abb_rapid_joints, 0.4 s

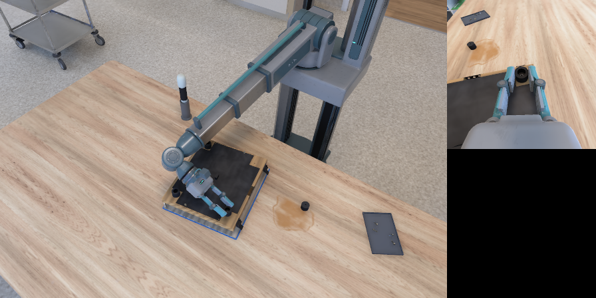R joints 8 79 140 142 63 -92 77, 771 110 96, -1 90 -44, 100 1 -1, 26. Torso joints 605. Base. Camera 1215 450 1032, -52 -40 -76, -59 80 -2
MoveAbsJ [7.5,79.2,139.8,142.4,63.1,-92.4,77.0], vmax, fine, tool0;
g_MoveTo 26.1;
Set_torso [605.0];
Set_base [0.0,0.0,0.0];

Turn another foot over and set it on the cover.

MoveAbsJ [7.4,78.5,140.8,143.4,64.0,-92.2,76.1], vmax, fine, tool0;
g_MoveTo 0.1;
Set_base [0.0,0.1,0.0];
